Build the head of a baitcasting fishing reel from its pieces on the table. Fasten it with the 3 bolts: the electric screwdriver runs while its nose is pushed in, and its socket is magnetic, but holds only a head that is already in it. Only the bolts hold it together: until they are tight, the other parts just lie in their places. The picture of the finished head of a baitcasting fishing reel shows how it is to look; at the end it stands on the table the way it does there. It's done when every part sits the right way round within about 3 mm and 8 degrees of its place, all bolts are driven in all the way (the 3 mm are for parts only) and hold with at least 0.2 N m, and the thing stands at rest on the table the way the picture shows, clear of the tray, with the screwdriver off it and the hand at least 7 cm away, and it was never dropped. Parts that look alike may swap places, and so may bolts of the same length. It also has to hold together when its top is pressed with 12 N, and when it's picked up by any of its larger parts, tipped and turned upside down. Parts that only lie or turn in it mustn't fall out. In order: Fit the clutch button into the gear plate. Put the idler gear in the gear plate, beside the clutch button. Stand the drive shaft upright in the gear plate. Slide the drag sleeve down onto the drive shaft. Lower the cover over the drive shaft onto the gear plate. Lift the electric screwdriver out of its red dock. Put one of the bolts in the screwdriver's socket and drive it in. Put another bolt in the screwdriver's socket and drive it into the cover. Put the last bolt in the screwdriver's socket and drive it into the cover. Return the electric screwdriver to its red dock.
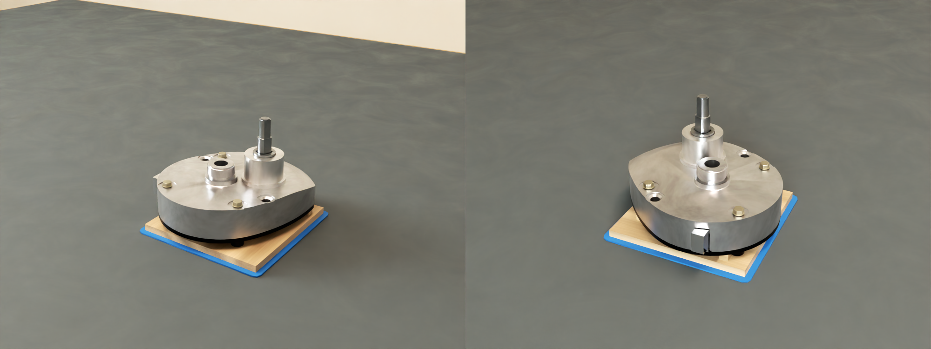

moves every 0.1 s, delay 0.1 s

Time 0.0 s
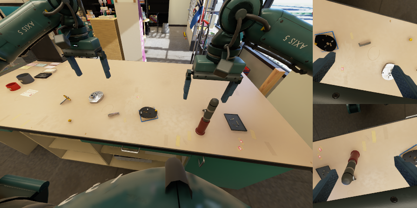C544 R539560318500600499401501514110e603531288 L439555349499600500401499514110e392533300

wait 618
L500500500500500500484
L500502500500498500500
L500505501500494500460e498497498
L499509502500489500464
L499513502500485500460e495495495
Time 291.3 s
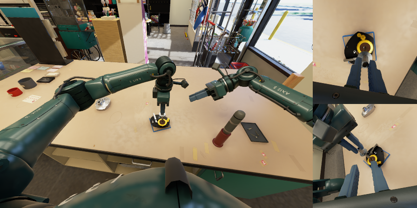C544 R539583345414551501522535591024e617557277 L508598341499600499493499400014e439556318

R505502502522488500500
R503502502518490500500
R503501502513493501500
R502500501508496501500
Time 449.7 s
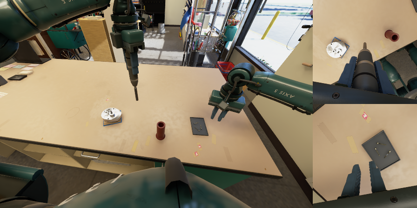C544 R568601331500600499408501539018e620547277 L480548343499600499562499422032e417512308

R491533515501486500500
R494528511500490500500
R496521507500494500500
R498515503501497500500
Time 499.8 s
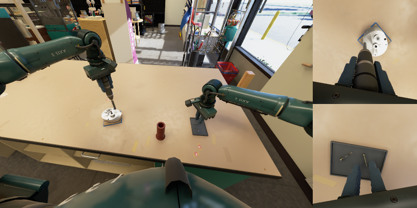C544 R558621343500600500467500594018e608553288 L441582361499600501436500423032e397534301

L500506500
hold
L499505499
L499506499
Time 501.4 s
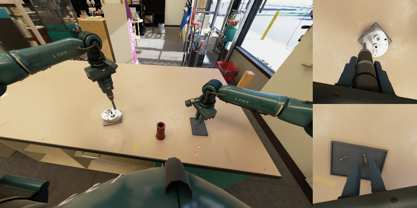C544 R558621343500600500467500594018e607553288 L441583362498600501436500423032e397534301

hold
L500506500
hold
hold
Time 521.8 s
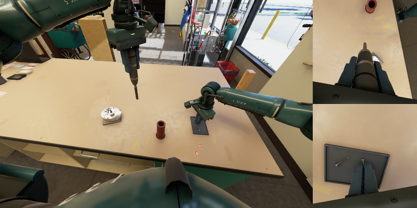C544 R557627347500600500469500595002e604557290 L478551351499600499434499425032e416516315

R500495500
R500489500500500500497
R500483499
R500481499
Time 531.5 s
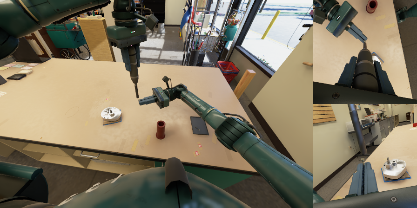C544 R480591350406503466466502594002e559578300 L479549352499600499434499425032e417513314

L504502498
L502502498
L501502499
L500502499
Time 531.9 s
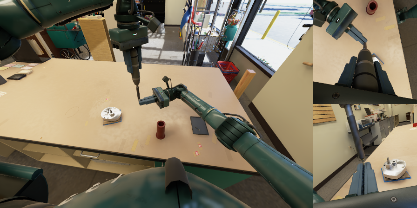C544 R480591350406503466466502594002e559578300 L480551351499600499434499425032e417514315

L500502500
L500502500
L500502500
L500499500
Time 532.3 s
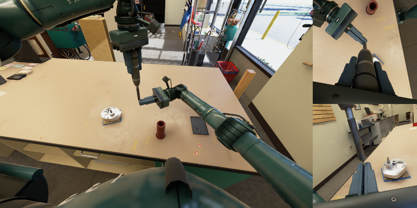C544 R480592350406503466466502594002e559578300 L480552351499600499434499425032e417514315

L500498500
hold
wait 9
L500499500500499500500
L500500500500495500500
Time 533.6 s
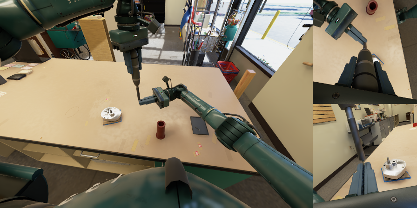C544 R480591350406503466466502594002e559578300 L480551351499600499434498425032e417514315

L500500499500492500500
L500500499500491500500
L499499499500490500500
L499500499500488500500
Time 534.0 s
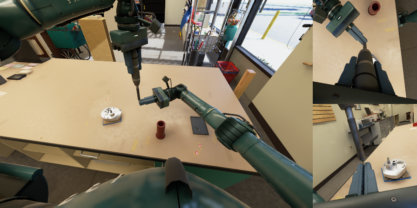C544 R480591350406503466466502594002e559578300 L480552351499600499442499419032e417514315

L499500499500486500500
L500500499500484500500
L500499499500482500500
L500500500500481500500
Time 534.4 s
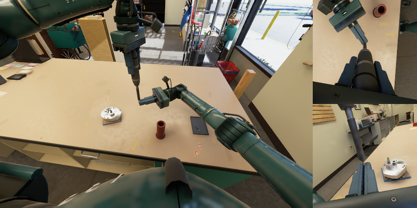C544 R480591350406503466466502594002e559578300 L480552350500600499460499408032e417513314

L500500500499480500500
L500500500499480500500
L500499499500480500500
L499499499500480500500
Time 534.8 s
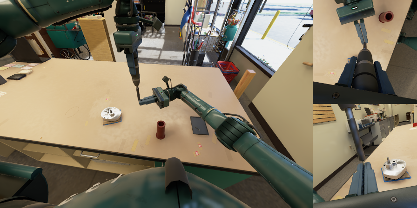C544 R480591350406503466466502594002e559578300 L480552350500600499489499401032e417513314

L499499499500480500500
R500501500500500500490 L500500499500480500500
R500500500 L500500499500480500500
L500499499500481500500
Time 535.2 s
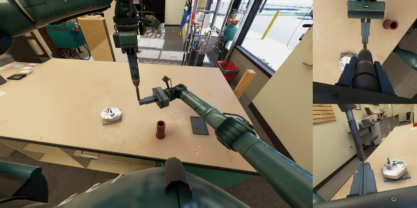C544 R480591350406503466466502594000e559578300 L480552350500600499519499402032e416512313

L500499499500481500500
L500500499500480500500
L500501499499480500500
L500500500499480500500
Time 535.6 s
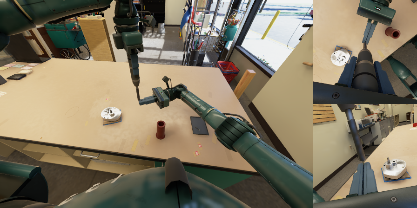C544 R480591350406503465465502594000e559578300 L480552350500600500547500412032e416511313

L500500499499480500500
L501499499500480500500
L501500499500484500500
L500500499500491500500
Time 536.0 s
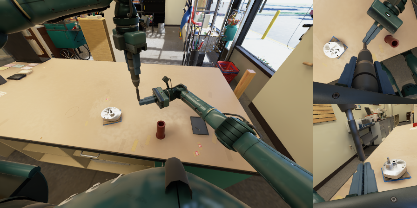C544 R480591350406503466466502594000e559578300 L480552349501600499571499430032e416510312

hold
hold
hold
hold
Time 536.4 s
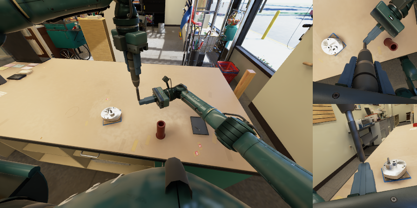C544 R480591350406503466466502594000e559578300 L480552349501600500577500436032e416510312

hold
hold
hold
hold
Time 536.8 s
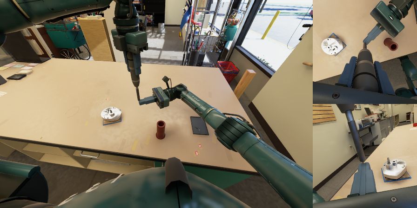C544 R480591350406503466466502594000e559578300 L480552349501600500577500436032e416510312

hold
L500499500499500500500
hold
hold
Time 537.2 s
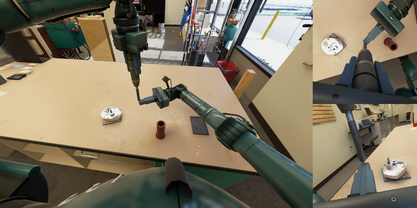C544 R480591350406503466466502594000e559578300 L480552349500600500577499436032e416509312

hold
hold
hold
hold
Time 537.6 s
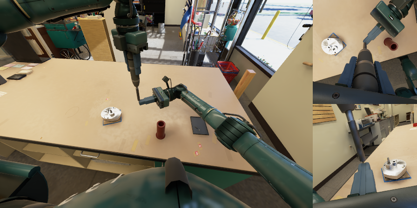C544 R480591350406503466466502594000e559578300 L480552349500600499577499436032e416510312

hold
hold
hold
hold
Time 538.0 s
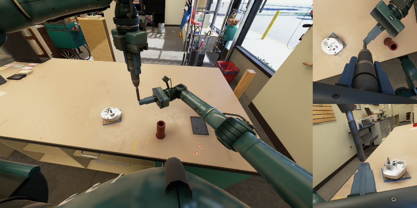C544 R480591350406503466466502594000e559578300 L480552349500600499577499436032e416510312

hold
hold
hold
hold
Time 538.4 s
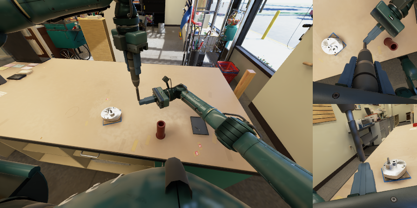C544 R480591350406503466466502594000e559578300 L480552349500600499577499436032e416510312

hold
hold
hold
hold
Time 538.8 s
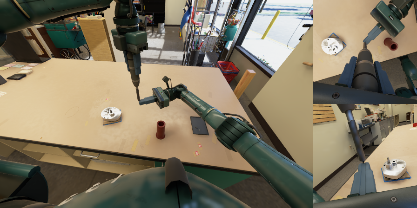C544 R480591350406503466466502594000e559578300 L480552349500600499577499436032e416510312

hold
hold
hold
hold
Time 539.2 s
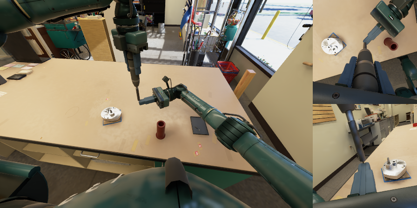C544 R480591350406503466466502594000e559578300 L480552349500600499577499436032e416510312

hold
hold
hold
hold
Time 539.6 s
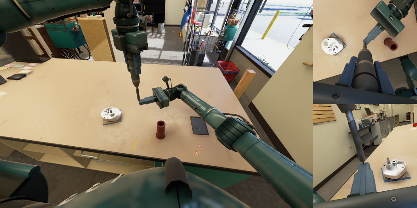C544 R480591350406503466466502594000e559578300 L480552349500600500577499436032e416510312

hold
hold
R500500500500500500514
R500500500500500500512
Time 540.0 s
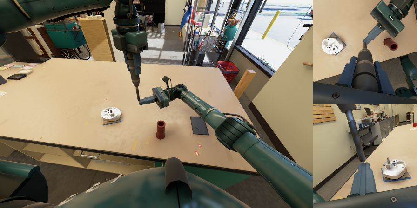C544 R480591350406503465466502594000e559578300 L480552349500600499577499436032e416510312

hold
R500500500
hold
hold
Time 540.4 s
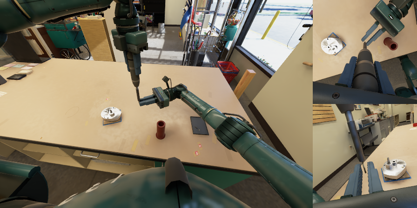C544 R480591350406503466466502594012e559578300 L480552349501600499577499436032e416510312

R501500500
R503500501 L498499499
R507500502 L494498498
R510500503 L488496498500501500500
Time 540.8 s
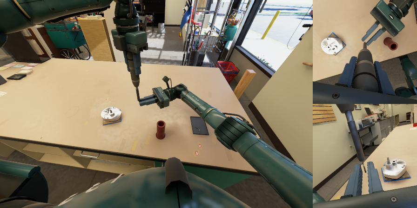C544 R480591350406503465465502594012e559577300 L480552349500600499577499436032e416510312

R515500503502499499505 L481496499500503500500
R519499502504496498500 L473497499500504500500
R523499500508493498504 L466498500500504500500
R525499497512489497500 L460500501500505501500
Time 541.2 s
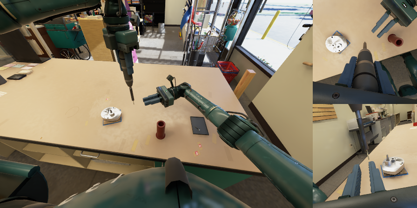C544 R487591351407505463463500593017e561575301 L472551349500600499574499433032e409511310

R526499494516486495500 L457505501500506501500
R526499491519483494500 L457510501499506501500
R527501490520482494500 L458515500499506500500
R528503490520481494504 L460520501500506500500e475514483
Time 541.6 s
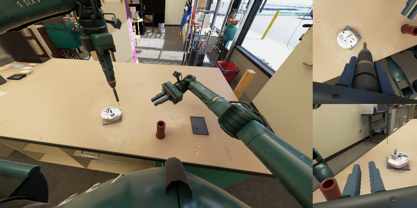C544 R498591349417521449446483582016e560567304 L454554349499600499569499427032e397516304

R529505490521481494500 L463524500500506501500
R529506491521481494500 L467525500500505501500
R530508492521481494497 L472525500500504501500
R529510492521482494500 L478523501500503500500
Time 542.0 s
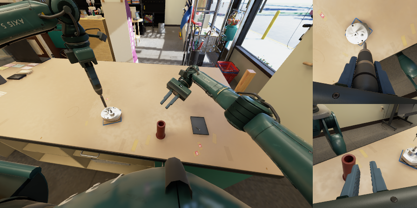C544 R510593345436546439424467556020e564561306 L438564349499600499562500421032e387522297

R529510492521482494500 L486519501
R530510493521482494500 L493514500
R530511494521481494500 L498509500
R531512495521481494500 L500506500
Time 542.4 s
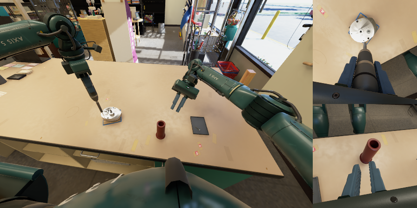C544 R523597341457570443410462521017e577559304 L431573350499600499560499420032e383527294

R530513496521482494500
R530515496521482494500 L500500499
R529515497520482494500
R529515497520482494500
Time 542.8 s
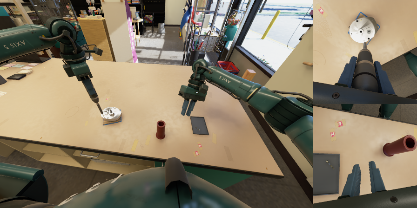C544 R536603339479589460406470484017e590558299 L431575350499600499560500420032e383528294

R527516497520482494500
R525518497519483494500
R522519497517485495500
R517520498513489497500
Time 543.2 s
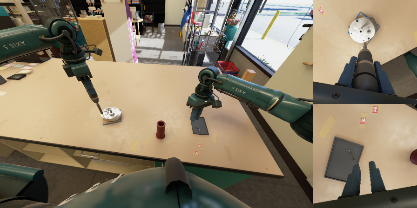C544 R548610338495599484413488453017e602558292 L431575350499600499560499420032e383528294

R512519499509492498500
R507516499505495498500
R503512499502498499500
R501508500
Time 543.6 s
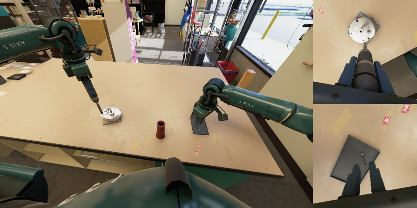C544 R553619337501600499419500441017e608560286 L431575350499600499560500420032e383528294

R501504500
hold
R500500500
hold
